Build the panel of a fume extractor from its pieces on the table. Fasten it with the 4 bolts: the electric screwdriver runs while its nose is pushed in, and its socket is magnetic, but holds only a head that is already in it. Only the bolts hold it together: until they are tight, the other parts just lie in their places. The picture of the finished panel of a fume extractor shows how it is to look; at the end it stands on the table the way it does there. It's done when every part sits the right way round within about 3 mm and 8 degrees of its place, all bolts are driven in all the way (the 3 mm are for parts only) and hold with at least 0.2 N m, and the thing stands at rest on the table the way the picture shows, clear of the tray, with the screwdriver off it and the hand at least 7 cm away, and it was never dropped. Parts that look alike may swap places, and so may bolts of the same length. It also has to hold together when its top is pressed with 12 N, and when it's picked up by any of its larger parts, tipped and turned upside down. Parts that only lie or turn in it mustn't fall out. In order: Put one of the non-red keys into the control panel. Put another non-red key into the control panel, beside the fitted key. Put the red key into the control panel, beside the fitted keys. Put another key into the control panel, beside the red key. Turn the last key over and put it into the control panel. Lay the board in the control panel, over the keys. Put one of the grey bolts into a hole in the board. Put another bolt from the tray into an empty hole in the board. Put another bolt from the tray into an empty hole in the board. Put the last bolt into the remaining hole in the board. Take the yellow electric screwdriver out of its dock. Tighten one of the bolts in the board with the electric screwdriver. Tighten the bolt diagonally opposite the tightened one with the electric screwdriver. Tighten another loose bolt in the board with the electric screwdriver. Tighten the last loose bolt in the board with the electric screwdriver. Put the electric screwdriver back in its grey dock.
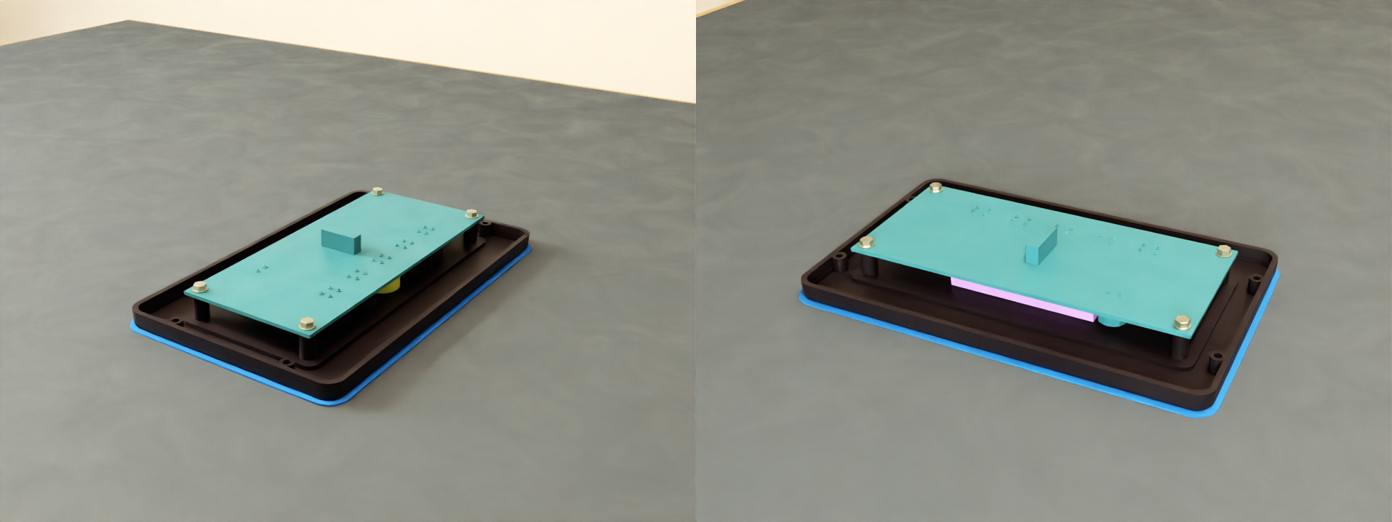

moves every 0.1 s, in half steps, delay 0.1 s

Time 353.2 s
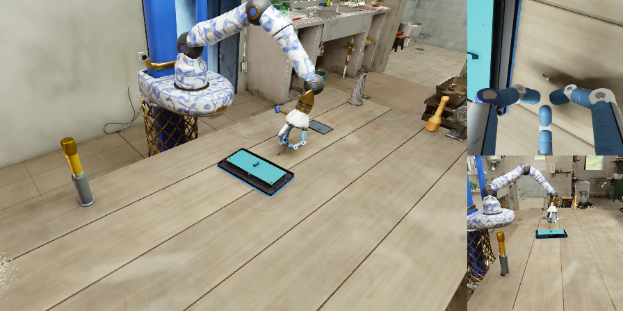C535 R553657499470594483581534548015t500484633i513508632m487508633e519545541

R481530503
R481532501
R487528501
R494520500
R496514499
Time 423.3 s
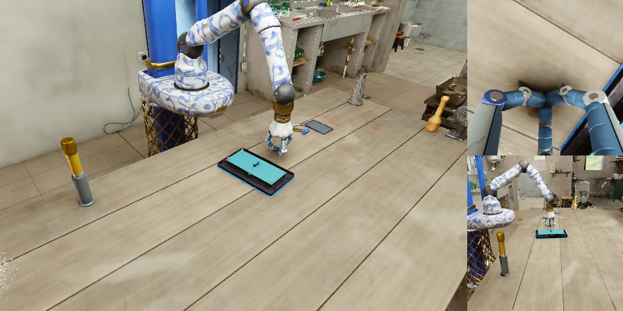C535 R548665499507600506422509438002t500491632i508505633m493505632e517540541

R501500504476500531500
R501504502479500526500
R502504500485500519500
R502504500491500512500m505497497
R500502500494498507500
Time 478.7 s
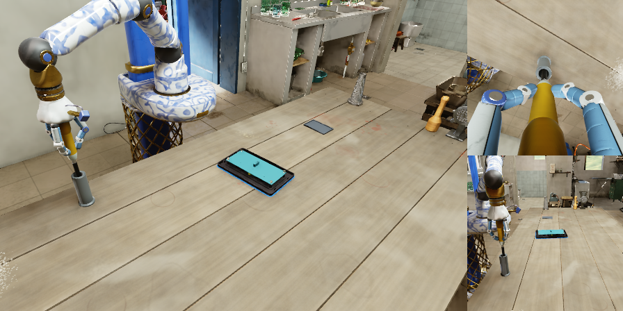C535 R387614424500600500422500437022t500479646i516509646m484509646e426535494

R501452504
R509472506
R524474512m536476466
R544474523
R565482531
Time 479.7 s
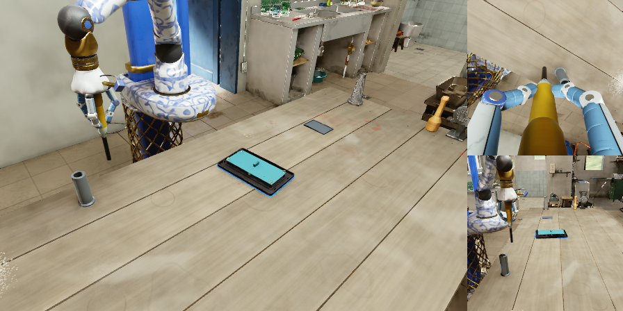C535 R409601436500600500424500436022t500479646i516509646m484509646e439519510

R592516546502492500500
R594516544502494499500
R594516544502494499500
R594514546500492500500
R596512546500492500500
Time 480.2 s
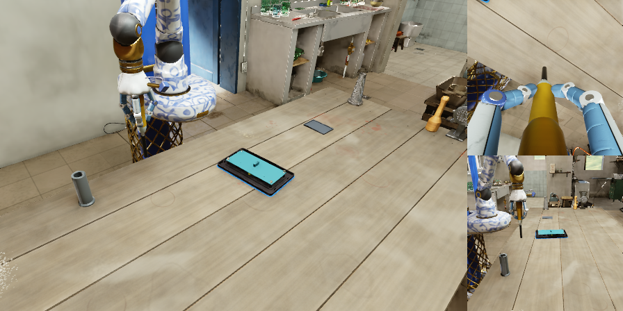C535 R433606449500600500428500431022t500479646i516509646m484508646e446512522

R596512545502494499500
R596516545502494499500
R592516544500492498500
R588516545500492498500
R588516545500492500500
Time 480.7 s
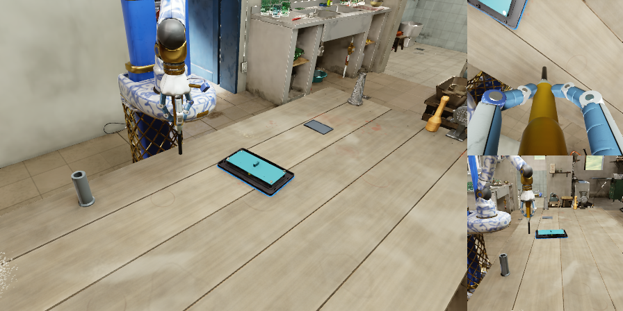C535 R459611461500600500433500426022t500479646i516509646m484508646e451509531

R588518543502494500500
R591518541502494499500
R587518540500492498500i464474466m536477467
R583516539500492498500
R575512537500494498500
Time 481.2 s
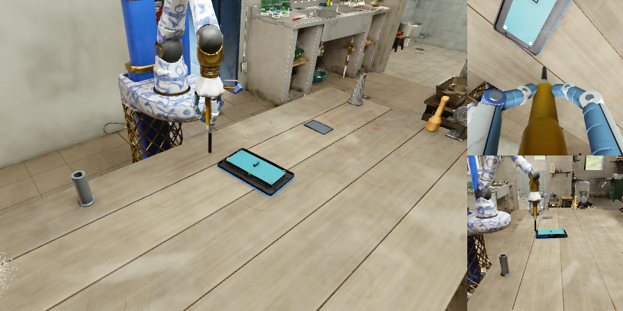C535 R483616472499600501438500421022t500479646i516509646m484508646e458509535

R560508531500496498500
R542502523
R525498515500498500500
hold
hold
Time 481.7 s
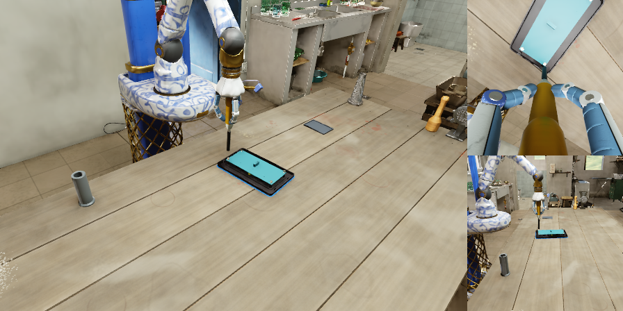C535 R497619479499600501441500419022t500479646i516509646m485508646e463510537

R498498500500500498500
Rt500535477
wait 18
Rm536477468
Ri465474466
hold
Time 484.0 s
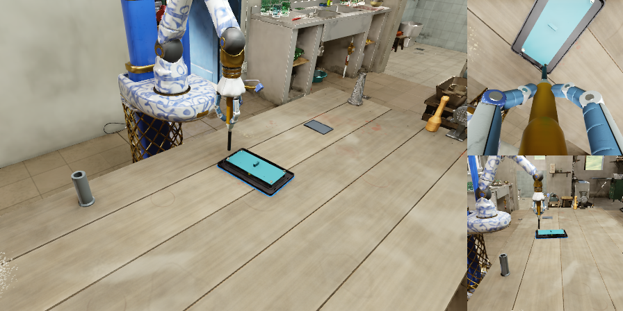C535 R497619480500600501441501419022t500479646i516509646m485508646e463510537

hold
hold
hold
hold
hold
hold
hold
Rm535477468
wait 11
R500502500
R500508500
R499516498500500498500
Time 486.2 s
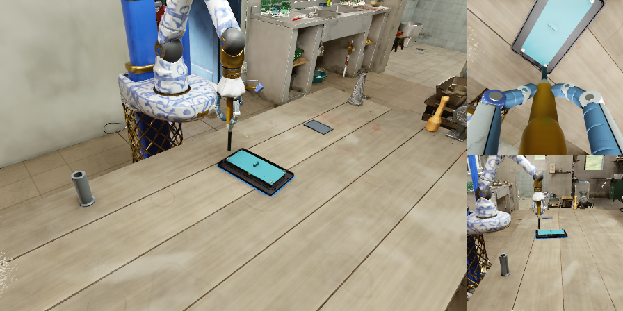C535 R497619480500600501441501419022t500479646i516509646m485508646e463510537

R499522498
R499524498499500498500
R500520500499500498500
R498514501
R498510500500500498500
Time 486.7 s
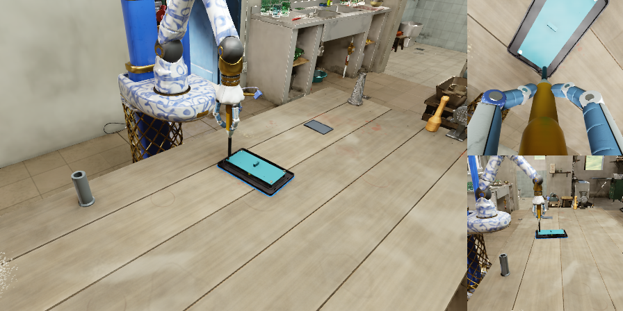C535 R497625479502600501441501419022t500479646i516509646m485508646e465512534

R498508500
R498506500
R500504500
R502504500m535477469
R502506500
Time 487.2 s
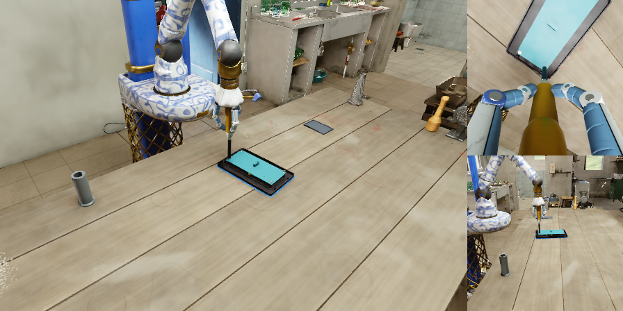C535 R497627479503600501441502419022t500479646i516509646m485508646e465512533

R502506500
R500508500
R500510502
R501510502
R503510503i464473466
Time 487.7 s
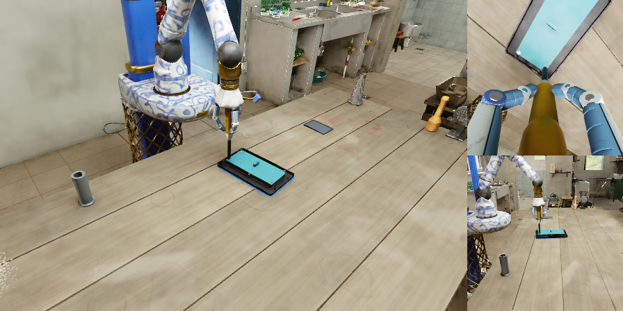C535 R497628479502600500441502419022t500479646i516509646m485508646e466512533

R501510502
R501510502
hold
Rt500533478i461478465m538478465
hold
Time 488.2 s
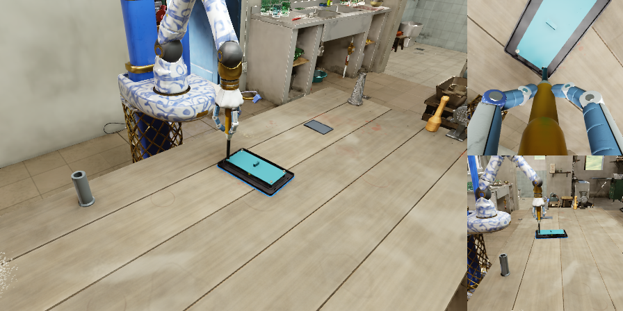C535 R497628479501600500441501419022t500480646i516509646m485509646e466513533

hold
hold
hold
hold
hold
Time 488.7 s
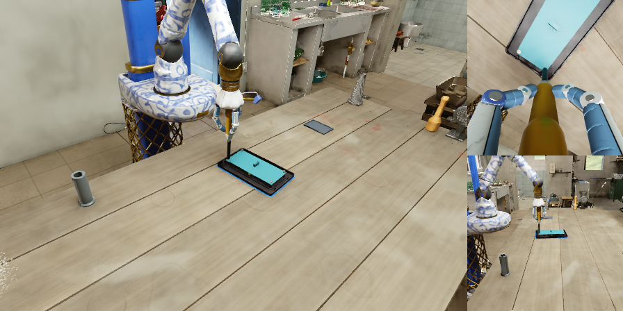C535 R497629479502600501441502419022t500480646i515510646m484509646e466513533

hold
hold
hold
hold
hold
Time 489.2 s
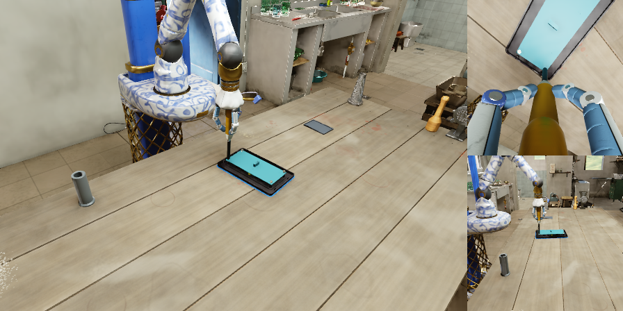C535 R497629479502600501441502419022t500480646i515510646m484509646e466513532

hold
hold
hold
Ri462477465
hold
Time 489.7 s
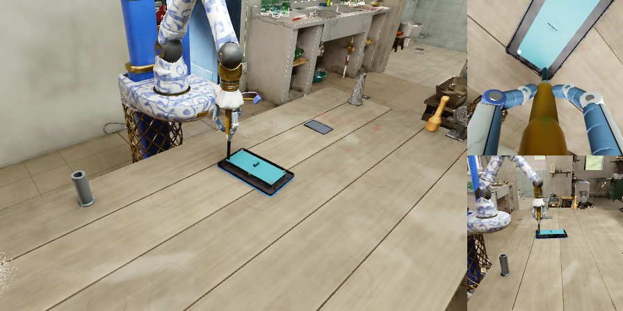C535 R497629479502600501441502419022t500480646i515510646m484509646e466513532

hold
hold
hold
hold
hold
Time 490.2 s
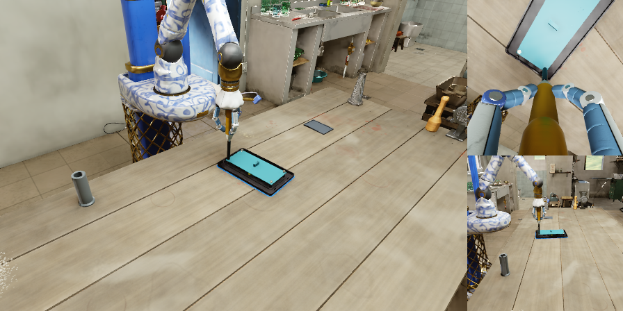C535 R497629479502600501441502419022t500480646i515510646m484509646e466513532

R500506498m538478466
R500508498
R500512498
R500516498
R500518498
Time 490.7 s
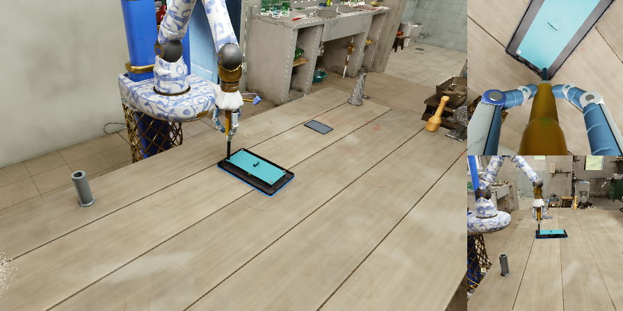C535 R497630479502600501441502419022t500480646i515510646m484509646e467513532

R502524499m538478465
R502528499
R502530499
R502532499
hold
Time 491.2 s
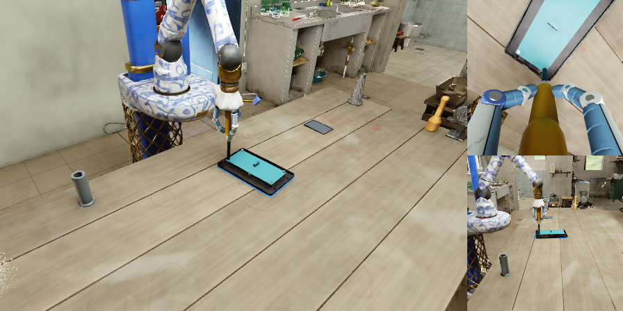C535 R497630479502600501441502419022t500480646i515510646m484508645e467514531

R502534500
hold
R502534500
hold
hold
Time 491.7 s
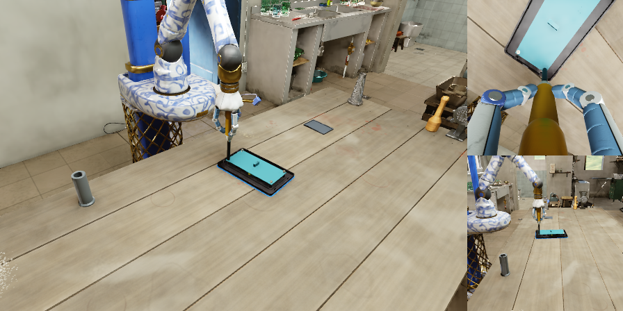C535 R497631479502600501441502419022t500480646i515510646m484509645e467514531

R502534499m538478466
hold
hold
hold
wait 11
R502532500
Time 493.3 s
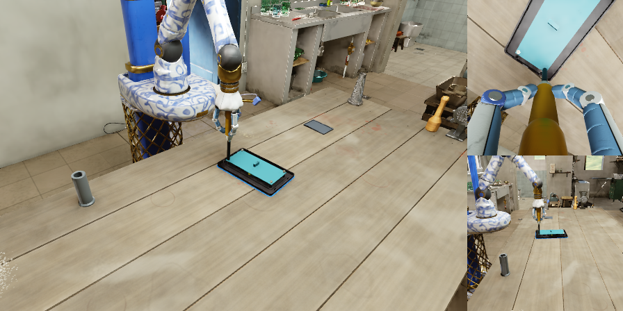C535 R497631479502600501441502419022t500480646i515510646m484509645e467514531

R502522500
R502510500
R502502500
R500496498
hold
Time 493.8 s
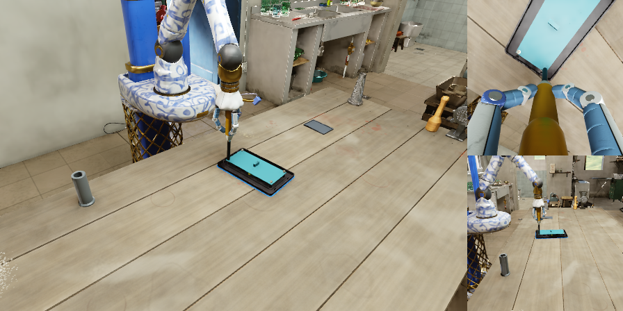C535 R497630479502600501441502419022t500480646i515510646m484509646e466513532

hold
R502504500498496500500
R501502502498492500500
hold
R500500500
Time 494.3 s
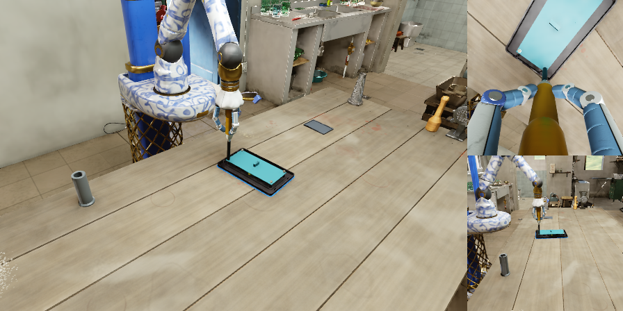C535 R497629480502600501443502418022t500480646i515510646m484509646e466513533

R502492500
R502484500
R500484500
R500492500
hold
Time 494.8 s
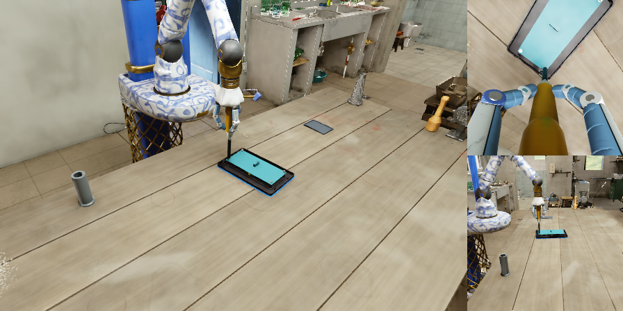C535 R497627480502600500444501417022t500480646i515510646m484509646e465512534

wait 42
Rt500533479
hold
hold
hold
R498494500
R499488498
R510482494
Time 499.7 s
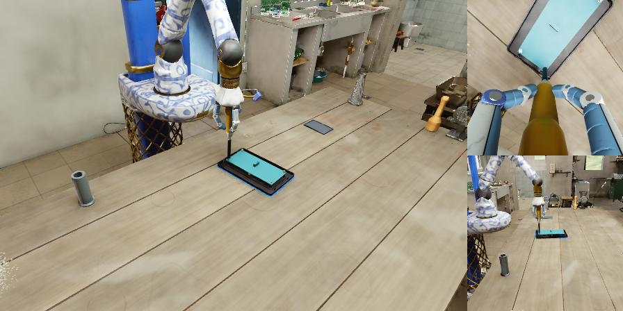C535 R497627479502600500444502417022t500480646i515510646m484509646e465512534

R523480489
R543480486
R563480481
R576484476502498500500
R583488471
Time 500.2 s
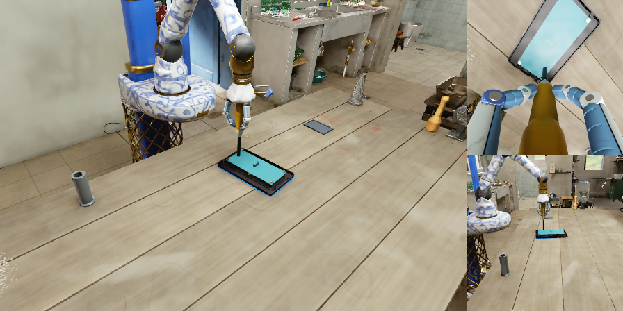C535 R506622476502600500444501417022t500480646i515510646m485509646e468514533

R586490468
R589490466
R589490466
R586492468
R579494472
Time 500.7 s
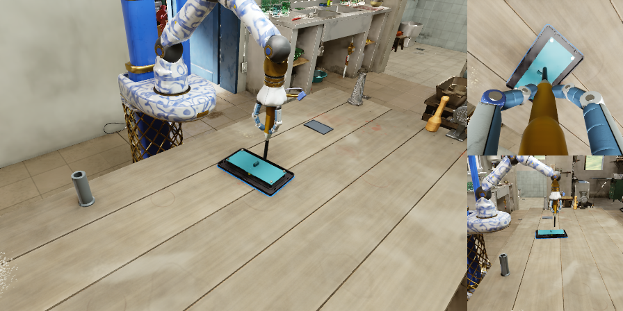C535 R532619467501600502445502417022t500480646i515510646m485509646e482525525

R570496476
R554496483
R538496487
R522496493
hold
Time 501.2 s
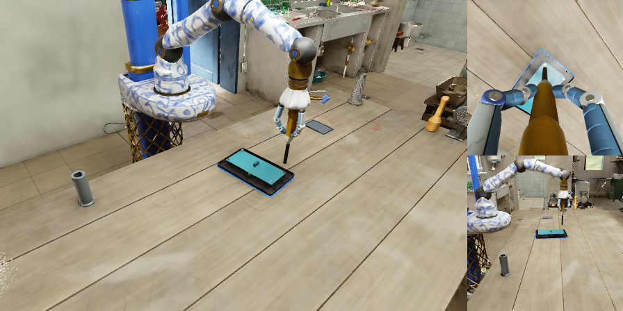C535 R547619462501600502445502417022t500480646i515510646m485508646e491539519

hold
hold
hold
hold
hold
hold
hold
hold
hold
hold
hold
hold
hold
hold
hold
hold
hold
Ri462476464
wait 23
R500500500
R500506502
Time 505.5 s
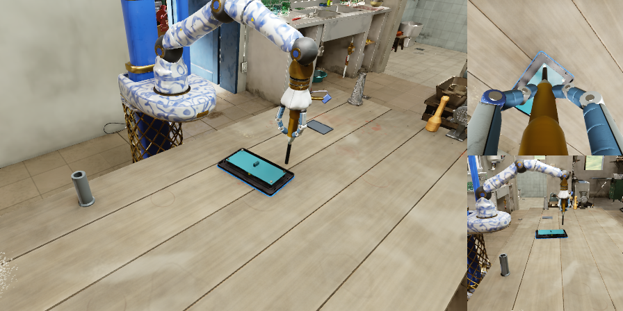C535 R547619462502600501445502417022t500480646i515510646m485508646e491539519

R498512501
R498520501
R498524500
R500522502
R500518502
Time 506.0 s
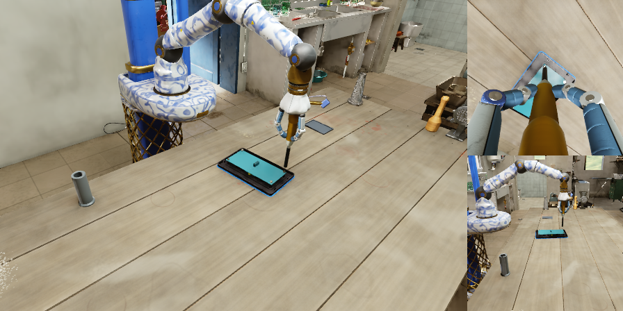C535 R547623462502600501445502417022t500480646i515510646m485508646e492540519

R500512502
R500508500
R500506502
R500504502
R500502502
